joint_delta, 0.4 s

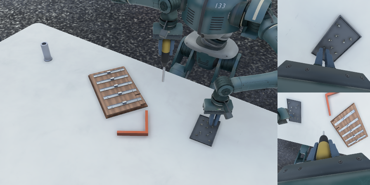R joints 108 21 -84 95 -72 100 46, 420 -40 1048, -1 0 -100, 50 -87 0, 33. L joints 74 51 -89 106 -103 81 86, 435 224 789, 1 0 -100, 50 -86 0, 9. Torso joints 330. Base. Camera 1266 364 1692, -62 -39 -68, -54 84 1

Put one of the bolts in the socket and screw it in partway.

R500501501500501500500468 L492499501503493497544501 B500500500
